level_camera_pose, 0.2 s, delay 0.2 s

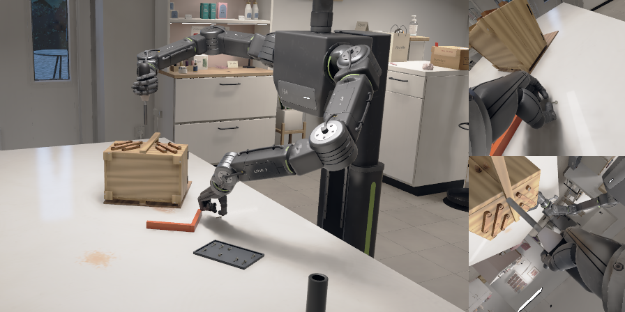R -293 299 1853, -53 17 -83, 85 21 -49, 0, tips 13 41 101, 17 46 104, 4 30 99, -11 39 103, -24 40 91. L -24 609 1624, 16 97 16, 71 0 -70, 3, tips 15 -28 90, 15 -50 92, 5 -37 62, -9 -34 55, -18 -33 50. Base. Camera 622, 1 26 97, 100 -4 0
R427575713447517417585521451000t500500500i500500500m500500500r500500500l500500500 L494652656516597516571500430003t500500500i500500500m500500500r500500500l500500500 B500500500

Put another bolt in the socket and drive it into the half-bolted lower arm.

R427575713447518417585521451000t506515492i500482491m500499500l500498499 L495654657516597516570500429003m500500499l500500499
